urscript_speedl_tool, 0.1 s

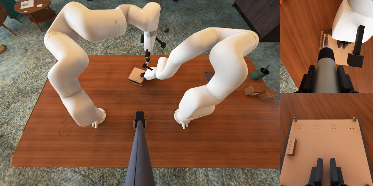R 30 729 512, -71 64 31, 40 0 91, 10. L 61 529 566, 0 100 0, -27 0 -96, 31. Camera 786, 0 91 42, 100 0 0

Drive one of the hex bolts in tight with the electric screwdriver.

speedl(in_tool([0.000, 0.000, 0.000, 0.00, 0.00, 0.00]), a=5) # right
rq_move(226) # right
speedl(in_tool([0.000, 0.000, 0.000, 0.00, 0.00, 0.00]), a=5) # left
rq_move(255) # left
